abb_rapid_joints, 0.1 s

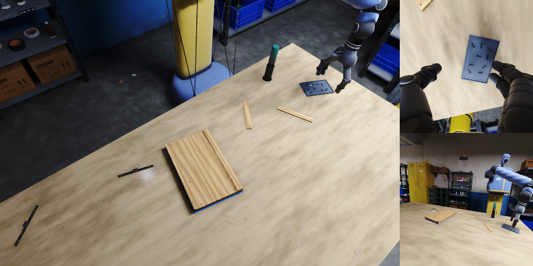R joints 91 -2 -125 51 -71 18 -16, 938 11 88, -3 -15 -99, -95 32 -1, 110, tips 0 -67 176, 15 65 178, -15 66 178. Torso joints 779. Base. Camera 1316 -1073 954, -47 37 -80, 61 79 1
MoveAbsJ [90.9,-2.2,-124.8,51.2,-70.8,18.3,-15.7], vmax, fine, tool0;
g_MoveTo 110.4;
Set_thumb [0.0,-67.2,176.5];
Set_index [15.2,65.4,177.9];
Set_middle [-15.2,65.9,178.3];
Set_torso [779.0];
Set_base [0.0,0.0,0.0];

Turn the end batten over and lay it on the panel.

g_MoveTo 111.9;
Set_thumb [0.0,-69.7,177.0];
Set_index [15.2,68.4,178.4];
Set_middle [-15.2,68.4,178.8];
